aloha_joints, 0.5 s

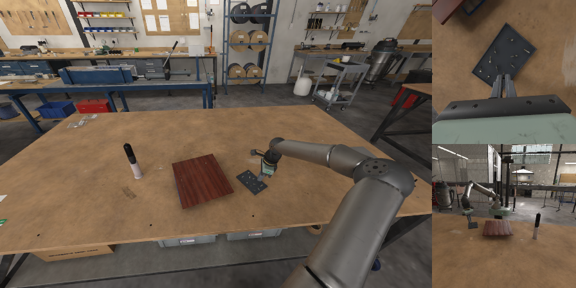R joints 59 59 62 95 -47 57 -57, 576 -143 803, 6 19 -98, 95 -31 0, 6. Torso joints 429. Base. Camera 19 142 1456, 80 -7 -60, -9 -100 0
[1.031, 1.023, 1.086, 1.657, -0.813, 1.003, -1.002, 0.06, 0.429, 0.000, 0.000, 0.000]

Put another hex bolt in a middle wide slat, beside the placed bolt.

[0.767, 0.903, 1.052, 1.552, -0.891, 1.227, -0.970, 0.00, 0.429, 0.000, 0.000, 0.000]
